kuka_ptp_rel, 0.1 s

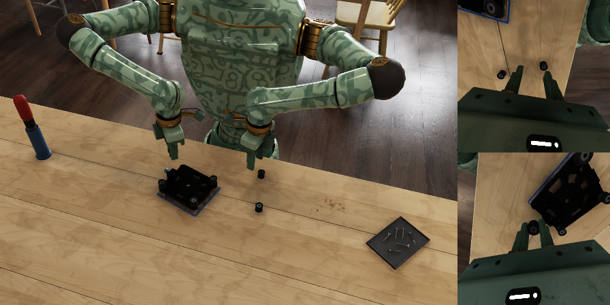R joints 117 27 -114 118 -110 82 -66, 426 -97 92, -1 -1 -100, 77 64 -1, 21. L joints 121 36 -120 132 -113 77 -35, 381 142 92, 1 0 -100, -97 25 -1, 42. Torso joints 229. Base. Camera 1168 294 917, -68 -20 -71, -30 95 2

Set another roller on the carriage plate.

R: PTP_REL {A1 -1.25, A2 -1.54, A3 -1.40, A4 -0.79, A5 -0.66, A6 -1.95, A7 1.71}
R: GRIP(15.0)
L: PTP_REL {A1 -1.32, A2 0.34, A3 -1.95, A4 0.90, A5 -2.58, A6 -1.36, A7 1.75}
SET_torso({t1 4.3})
